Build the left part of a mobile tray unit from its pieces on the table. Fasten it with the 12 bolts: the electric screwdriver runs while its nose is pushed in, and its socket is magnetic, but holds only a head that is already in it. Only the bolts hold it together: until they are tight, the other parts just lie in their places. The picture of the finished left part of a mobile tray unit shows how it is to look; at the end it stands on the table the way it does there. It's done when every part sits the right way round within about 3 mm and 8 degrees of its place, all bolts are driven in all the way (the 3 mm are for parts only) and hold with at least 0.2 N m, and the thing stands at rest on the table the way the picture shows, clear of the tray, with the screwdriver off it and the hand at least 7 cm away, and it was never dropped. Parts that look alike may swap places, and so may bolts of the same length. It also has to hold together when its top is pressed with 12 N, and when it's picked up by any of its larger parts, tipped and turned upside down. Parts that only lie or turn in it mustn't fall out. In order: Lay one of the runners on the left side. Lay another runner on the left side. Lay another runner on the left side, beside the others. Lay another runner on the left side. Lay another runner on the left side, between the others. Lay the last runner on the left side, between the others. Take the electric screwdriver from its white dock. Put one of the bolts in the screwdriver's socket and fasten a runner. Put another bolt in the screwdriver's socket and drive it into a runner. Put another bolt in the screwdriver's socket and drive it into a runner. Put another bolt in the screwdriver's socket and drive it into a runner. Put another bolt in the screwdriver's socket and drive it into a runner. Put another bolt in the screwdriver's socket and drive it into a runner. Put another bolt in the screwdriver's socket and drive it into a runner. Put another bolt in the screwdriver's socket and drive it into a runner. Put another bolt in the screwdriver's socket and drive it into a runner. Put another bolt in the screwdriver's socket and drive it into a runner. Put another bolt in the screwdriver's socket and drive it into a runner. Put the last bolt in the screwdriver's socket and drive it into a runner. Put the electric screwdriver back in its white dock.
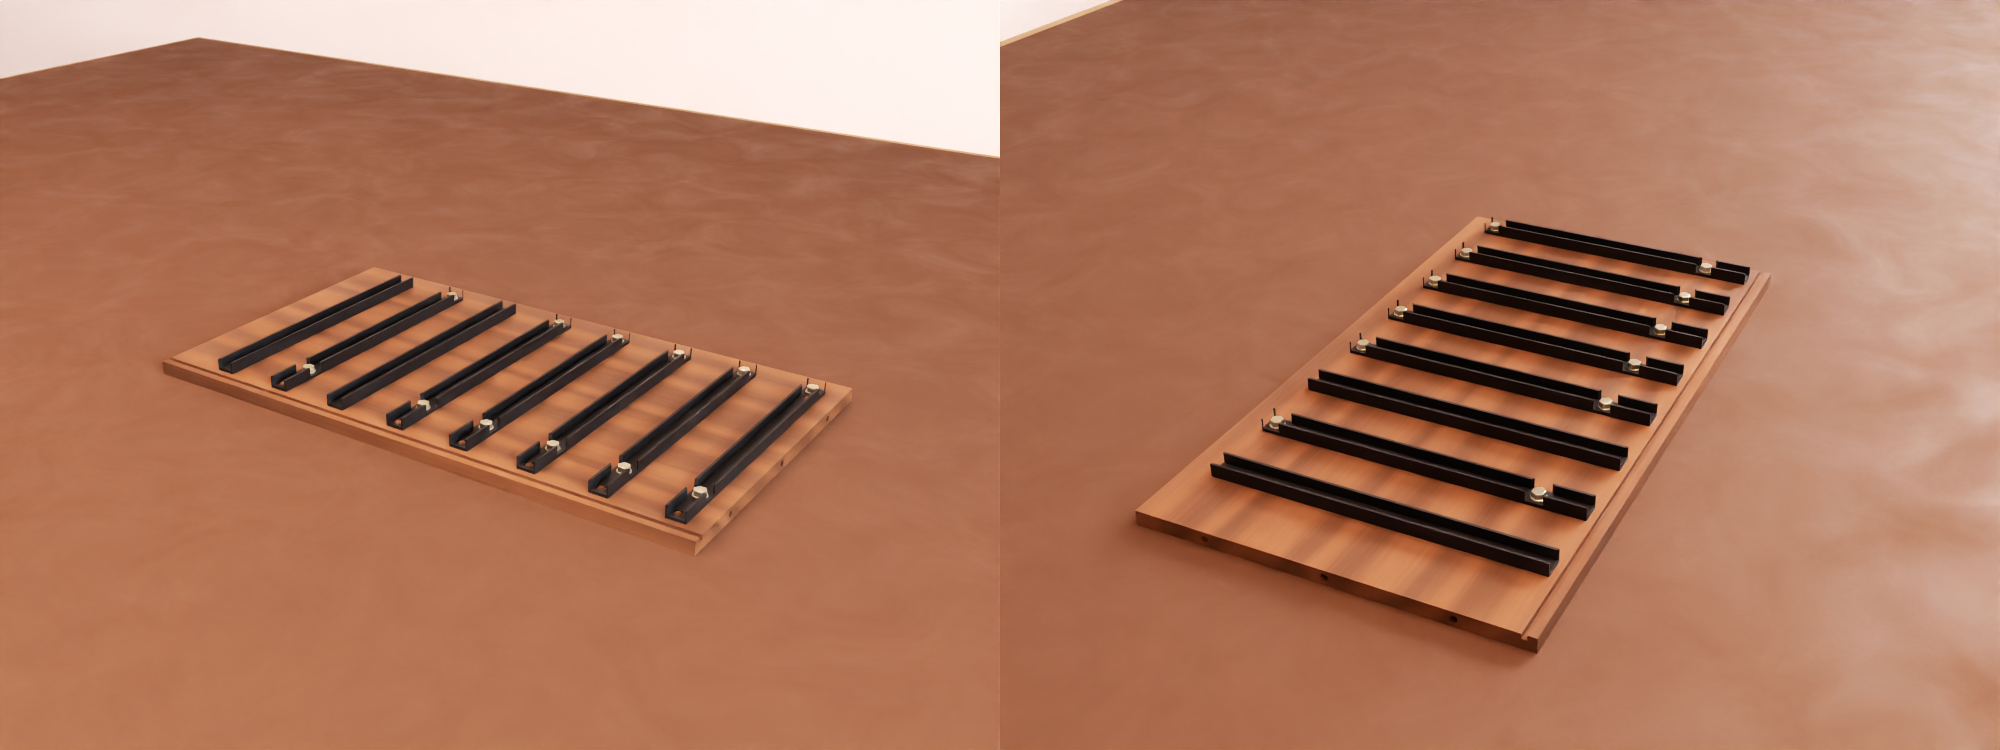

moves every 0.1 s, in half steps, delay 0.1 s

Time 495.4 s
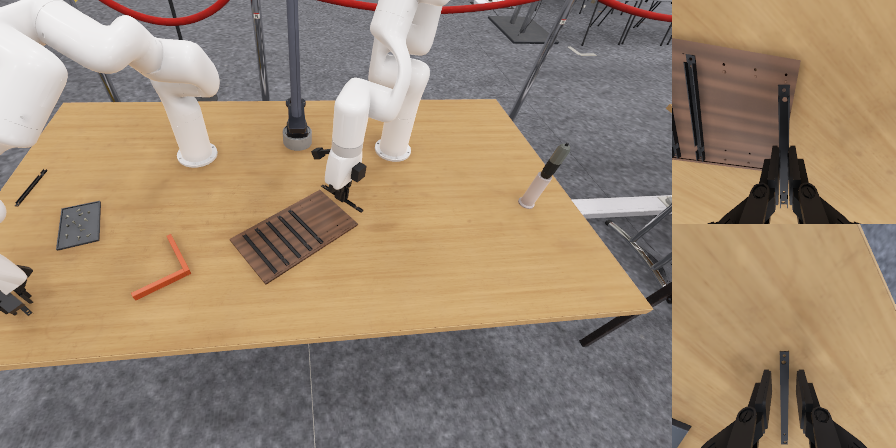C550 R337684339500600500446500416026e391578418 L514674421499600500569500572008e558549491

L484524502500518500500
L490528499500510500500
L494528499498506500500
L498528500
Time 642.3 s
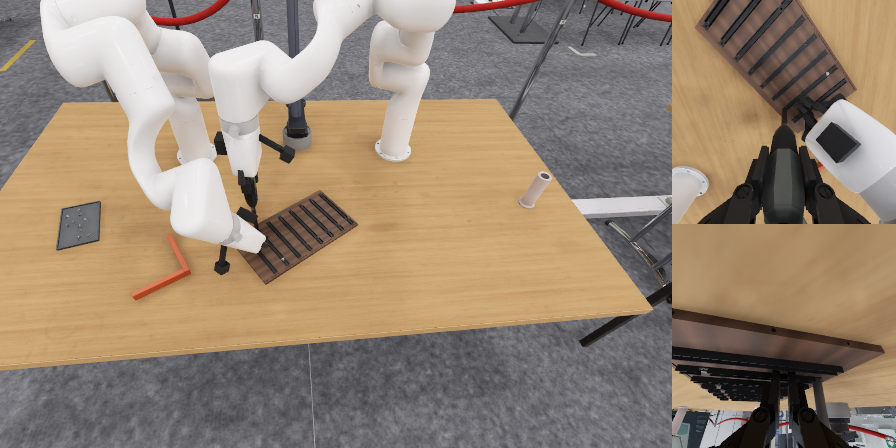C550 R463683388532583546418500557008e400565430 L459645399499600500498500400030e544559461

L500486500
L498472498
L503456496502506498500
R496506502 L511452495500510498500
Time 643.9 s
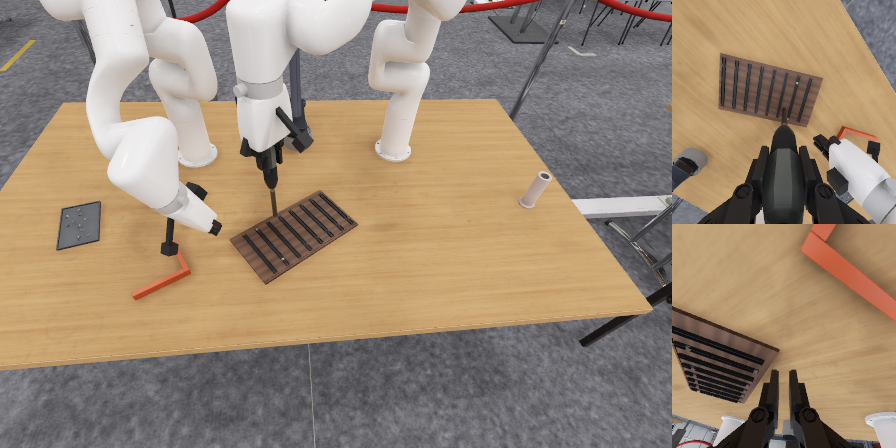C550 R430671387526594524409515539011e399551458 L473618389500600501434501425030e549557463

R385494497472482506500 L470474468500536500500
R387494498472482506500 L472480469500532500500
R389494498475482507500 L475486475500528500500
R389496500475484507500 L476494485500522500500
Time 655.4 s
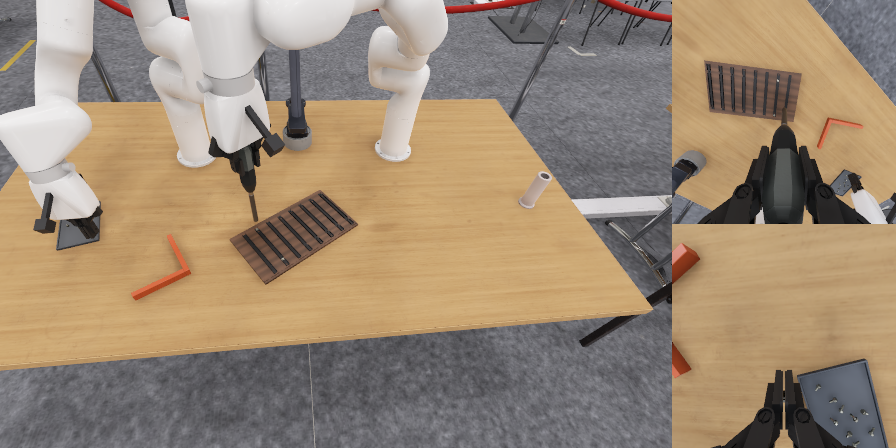C550 R367673383514598487401514498002e394550465 L464613381500600501437501422030e541566452

R605480489534516484500 L502494500500468500500
R608484490534516486500 L500498500500474500500
R602486491534516486500 L498502500500480500500
R606486491534516486500 L500506500500486500500
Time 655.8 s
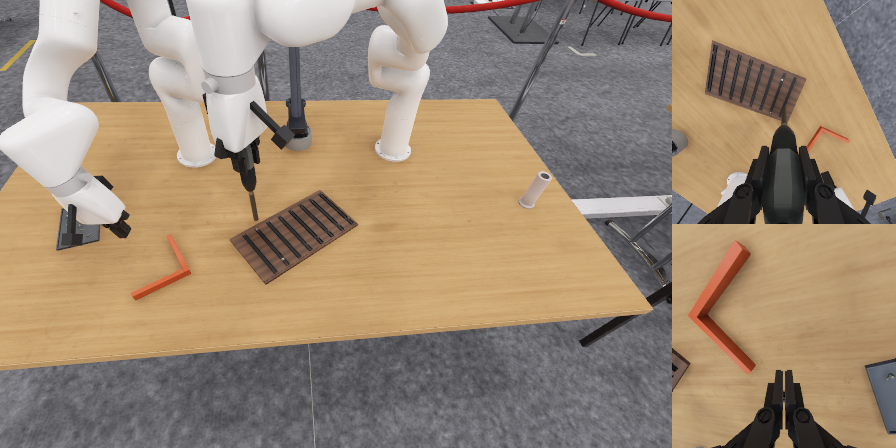C550 R388669381524597509404523515002e395551460 L464612381500600501455501411030e540565453

R601488489535514488500 L500508500
R605494487537514489500e488522437 L502506498500498500500
R607502486539514491500 L502506498500498500500
R609504486537514491500
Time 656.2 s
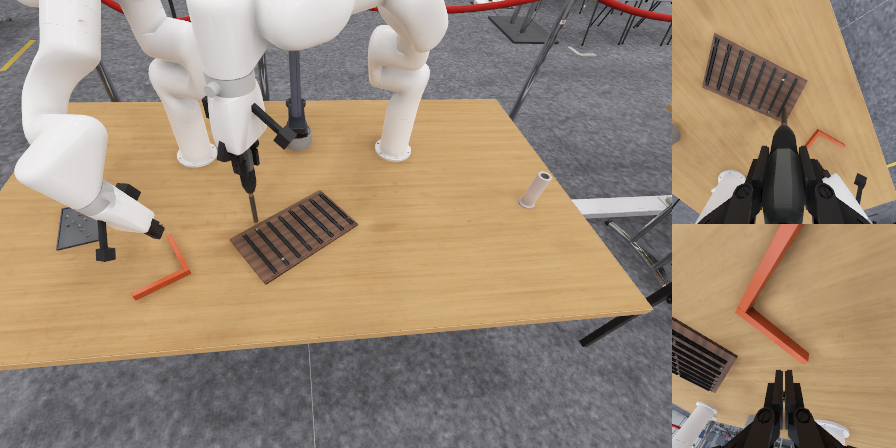C550 R410667378533590530408524531002e393555448 L464614381500600501459501409030e541565453

R607502486537512493500
R603502485538514495500
R603504487538512495500
R604504491538510495500
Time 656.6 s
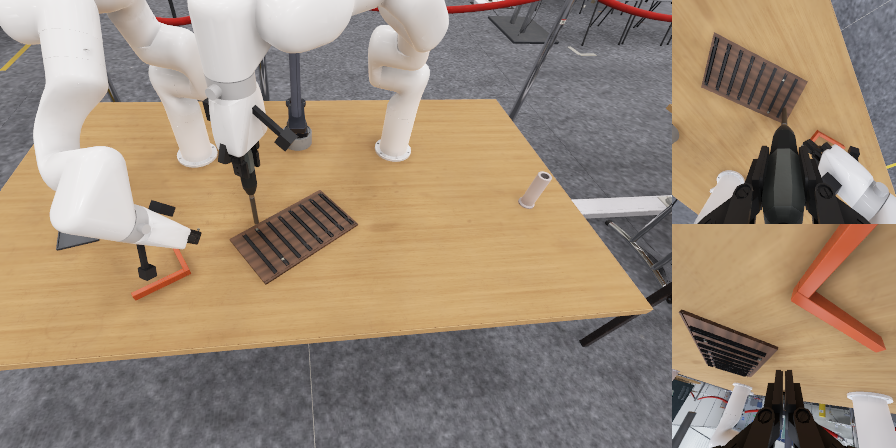C550 R432668375540577549413516546002e394564432 L465614380500600501460501408030e541565453

R604502493536510497500
R596498496534508498500
R583496504528506498500
R562496512520506499500
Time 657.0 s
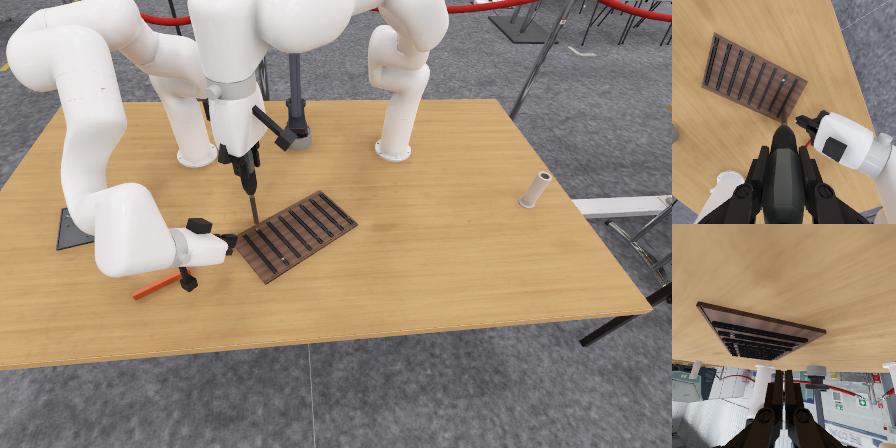C550 R453668374544562565416505554002e398575420 L465615380500600501460501408030e541565453

R546490514512504500500
R530490512506502499500
R515492508
R505498507
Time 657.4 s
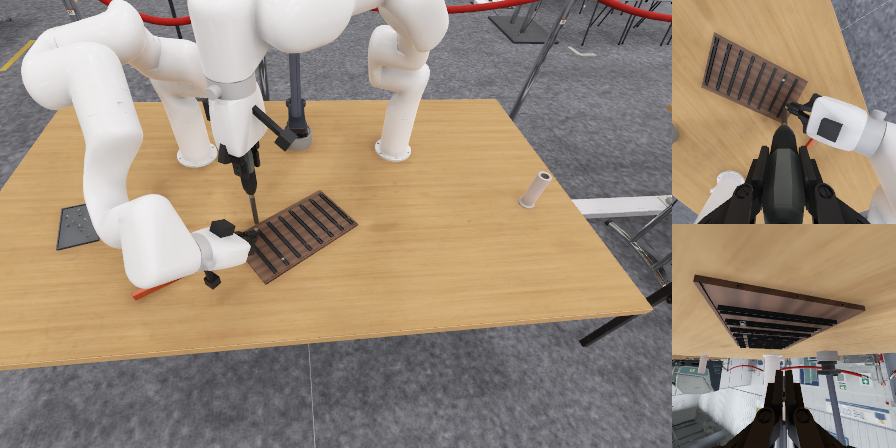C550 R462666377546557568417500556002e400576419 L465614380500600501460501408030e541565453

R500498502
hold
hold
hold
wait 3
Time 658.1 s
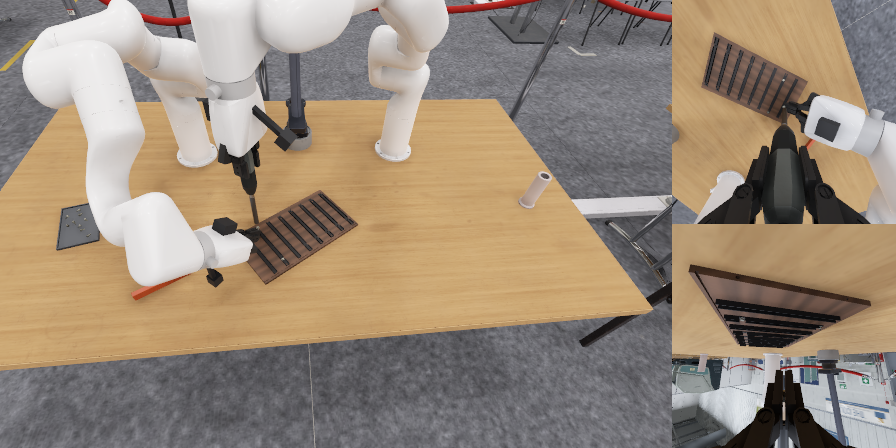C550 R462666377546557568417500556002e400576420 L465615380500600501460501408030e541565453

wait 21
L500502502500498500500
L501508504500494500500
L502514502500490500500
L502514500500490500500
L500512500500492500500
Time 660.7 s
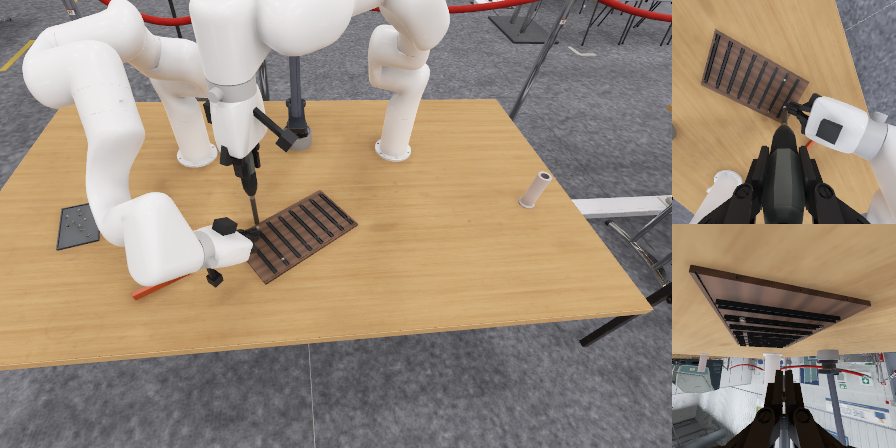C550 R462666377546557568417500556002e400576420 L465617381500600501465501406030e541564454

R500498500 L496508501
L498508500500498500500
L500506500
L500504500500496500500
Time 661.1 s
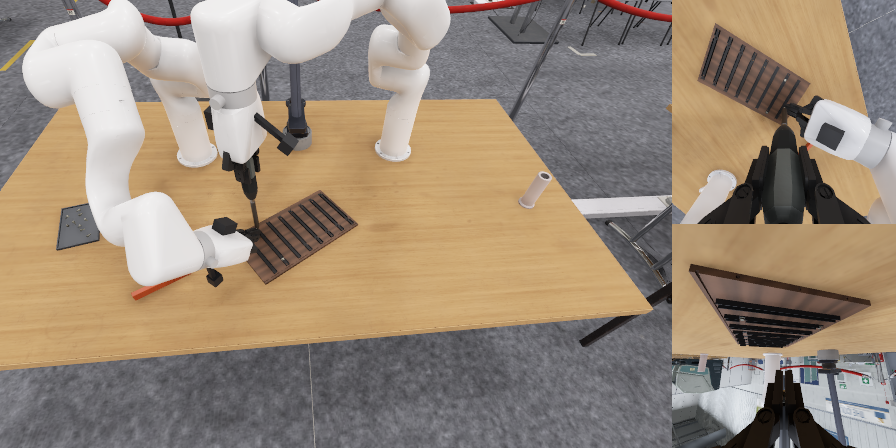C550 R462666377546557568417500556002e400576420 L465619381500600501467501405030e541564454

L500502500500492500500
L500502500500486500500
L500500500500484500500
L500500502500484500500
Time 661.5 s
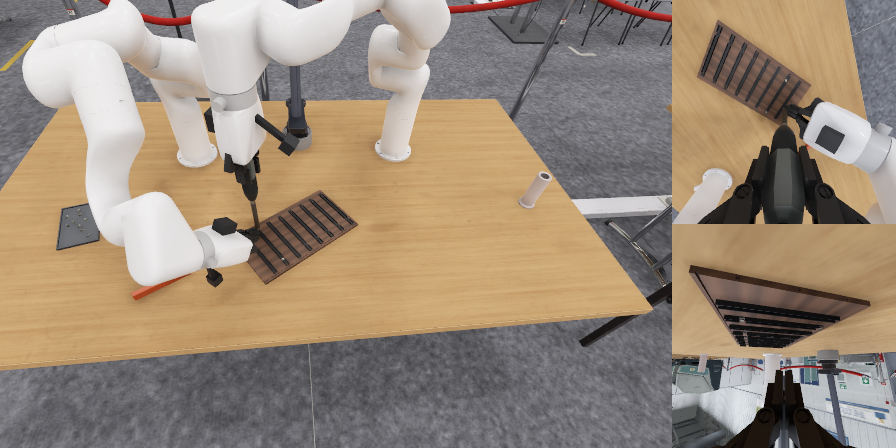C550 R462666377546557568417500556002e400576420 L465619381500600501475501403030e541564454

L500500502500486500500
L500500502500488500500
L502500500500492500500
L502500500
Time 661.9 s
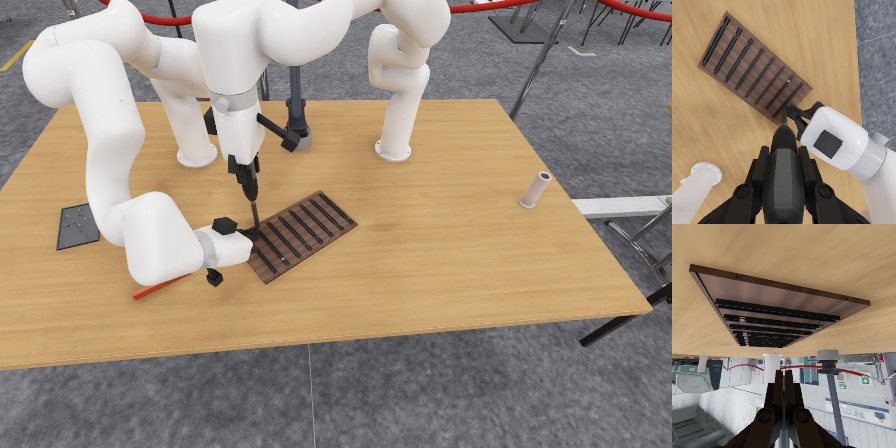C550 R462666378546557568417500556002e400576420 L465620381500600501484501401030e541564455

hold
hold
L500500500
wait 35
R500500500500500500514
R500500500500500500503
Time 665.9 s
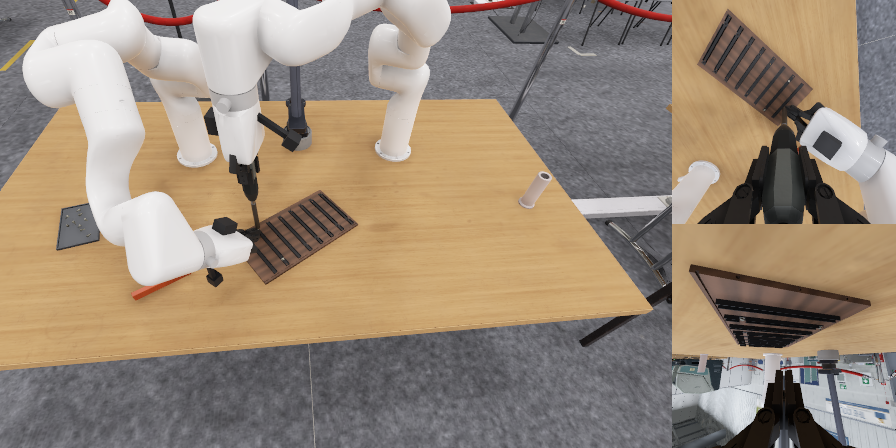C550 R462666377546557568417500556002e400575420 L465620381500600501484501401030e541564455

R500500498 L500500502
R498502496 L501498504
R498504496 L505494505
R499504496498500502500 L513496508
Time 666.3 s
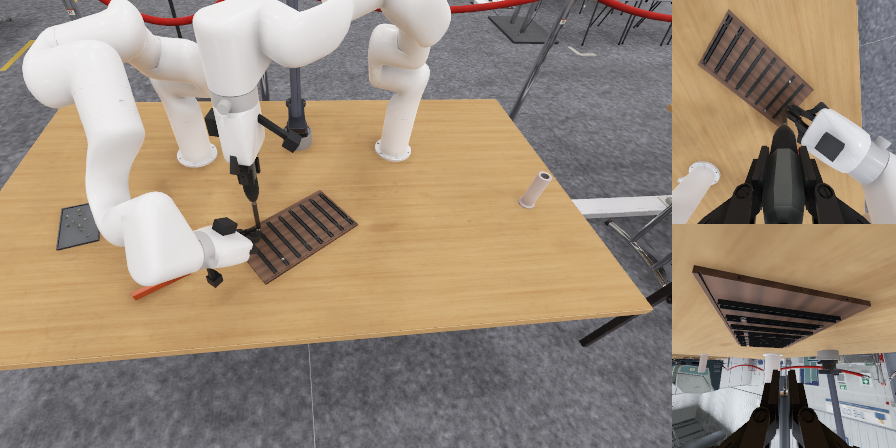C550 R462666377546557568417500556008e400576419 L465620382500600501484501401030e542563455

R508506501493500507500 L528502511
R519510508487500510500 L542504515
R533514518479500513500 L557512517
R544518527474502517500 L570524515
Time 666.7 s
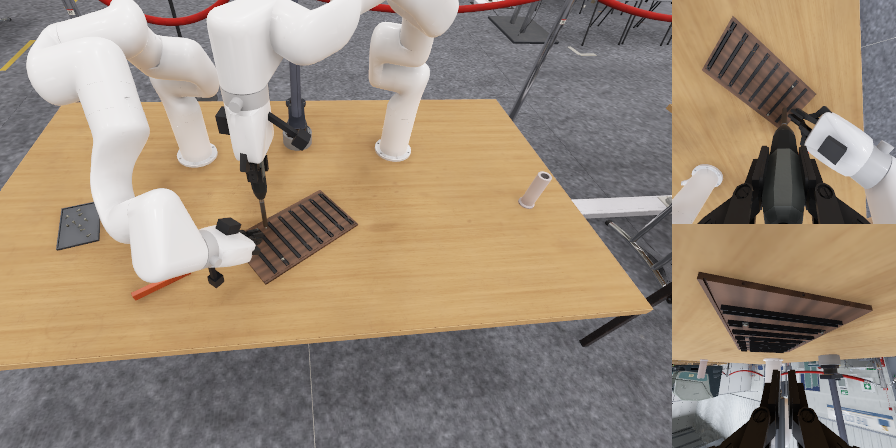C550 R464668378543563564417500556008e403572423 L472621384500600500484500401030e547558462

R550522532472502518500 L578534512
R546532532474500517500 L577538506
R533538524480502515500 L563542504
R524538517485500510500 L547544504
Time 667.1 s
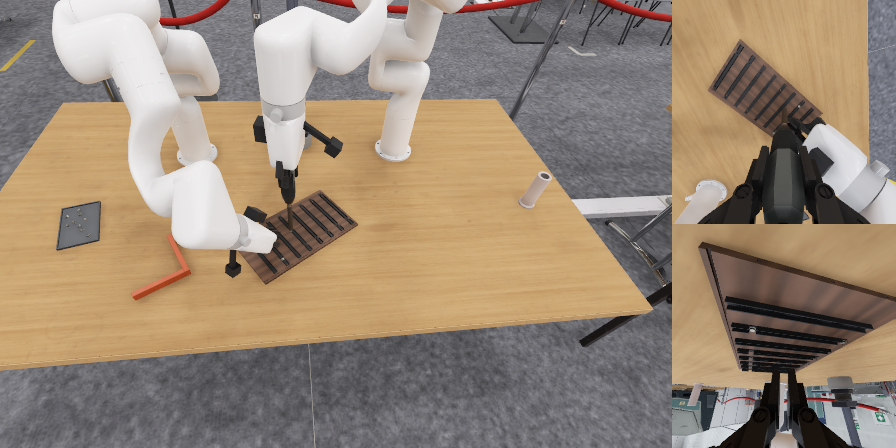C550 R474674384535579551417500556008e409566430 L487629386500600501484501401030e553553470

R511536511489500507500 L531538502
R504532503 L516534502
R502524500 L508528501
R500518498 L502522502
